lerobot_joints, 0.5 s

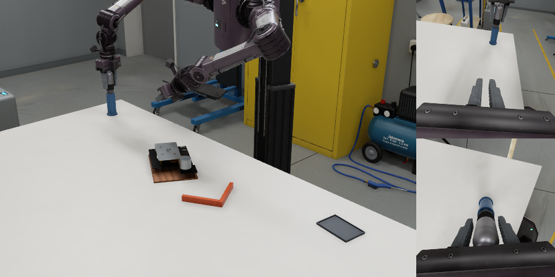R joints 102 40 -123 82 -66 12 5, 548 -281 139, 1 -1 -100, -80 -60 0, 47. L joints 80 73 -115 126 -10 1 -117, 423 86 178, 35 -75 -56, -91 -42 0, 12. Torso joints 753. Base. Camera 927 1937 842, -32 -86 -40, -93 36 -1
{"right_j1.pos": 102.2, "right_j2.pos": 40.4, "right_j3.pos": -123.4, "right_j4.pos": 82.1, "right_j5.pos": -65.7, "right_j6.pos": 11.7, "right_j7.pos": 4.5, "right_grip.pos": 43, "left_j1.pos": 80.3, "left_j2.pos": 73.0, "left_j3.pos": -114.6, "left_j4.pos": 125.9, "left_j5.pos": -10.4, "left_j6.pos": 1.1, "left_j7.pos": -117.0, "left_grip.pos": 11, "t1.pos": 752.6, "forward.pos": 0.0, "left.pos": 0.0, "turn_left.pos": 0.0}

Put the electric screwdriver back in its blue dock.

{"right_j1.pos": 102.9, "right_j2.pos": 40.7, "right_j3.pos": -123.2, "right_j4.pos": 82.6, "right_j5.pos": -66.6, "right_j6.pos": 12.0, "right_j7.pos": 4.5, "right_grip.pos": 54, "left_j1.pos": 80.3, "left_j2.pos": 73.0, "left_j3.pos": -114.6, "left_j4.pos": 125.8, "left_j5.pos": -10.4, "left_j6.pos": 1.1, "left_j7.pos": -117.0, "left_grip.pos": 11, "t1.pos": 752.6, "forward.pos": 0.0, "left.pos": 0.0, "turn_left.pos": 0.0}
